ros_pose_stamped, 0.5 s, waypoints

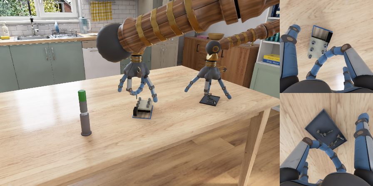R 550 -380 45, 0 0 -100, -34 94 0, 0, tips 0 -8 161, 130 0 171, 0 8 161, -127 0 171. L 740 35 108, 0 0 -100, -17 98 0, 0, tips 0 9 161, 116 0 177, 0 -10 161, -116 0 176. Base. Camera 19 726 524, 66 -65 -38, -70 -71 0
right_pose: {position: {x: 0.5504, y: -0.3797, z: 0.0448}, orientation: {x: -0.174, y: 0.985, z: 0.001, w: 0.001}}
right_gripper: {position: 0.0000}
right_thumb: {thumb_x: 0.0000, thumb_y: -0.0076, thumb_z: 0.1614}
right_index: {index_x: 0.1296, index_y: -0.0002, index_z: 0.1705}
right_middle: {middle_x: -0.0003, middle_y: 0.0077, middle_z: 0.1611}
right_ring: {ring_x: -0.1266, ring_y: -0.0001, ring_z: 0.1714}
left_pose: {position: {x: 0.7397, y: 0.0348, z: 0.1076}, orientation: {x: 0.087, y: -0.996, z: -0.001, w: 0.000}}
left_gripper: {position: 0.0000}
left_thumb: {thumb_x: 0.0000, thumb_y: 0.0092, thumb_z: 0.1612}
left_index: {index_x: 0.1156, index_y: 0.0000, index_z: 0.1771}
left_middle: {middle_x: -0.0003, middle_y: -0.0102, middle_z: 0.1610}
left_ring: {ring_x: -0.1162, ring_y: -0.0002, ring_z: 0.1764}
base: {forward: 0.0000, left: 0.0000, turn_left: 0.000}

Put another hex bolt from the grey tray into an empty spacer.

right_pose: {position: {x: 0.5504, y: -0.3797, z: 0.0507}, orientation: {x: -0.173, y: 0.985, z: 0.001, w: -0.001}}
right_thumb: {thumb_x: 0.0000, thumb_y: -0.0067, thumb_z: 0.1608}
right_index: {index_x: 0.1355, index_y: -0.0001, index_z: 0.1662}
right_middle: {middle_x: -0.0003, middle_y: 0.0049, middle_z: 0.1589}
right_ring: {ring_x: -0.1271, ring_y: -0.0001, ring_z: 0.1713}
left_pose: {position: {x: 0.7398, y: 0.0347, z: 0.1074}, orientation: {x: 0.087, y: -0.996, z: -0.001, w: 0.000}}
left_thumb: {thumb_x: 0.0000, thumb_y: 0.0064, thumb_z: 0.1592}
left_index: {index_x: 0.1152, index_y: 0.0000, index_z: 0.1772}
left_middle: {middle_x: -0.0001, middle_y: -0.0061, middle_z: 0.1581}
left_ring: {ring_x: -0.1158, ring_y: -0.0002, ring_z: 0.1766}
base: {forward: -0.0001, left: 0.0000, turn_left: 0.000}
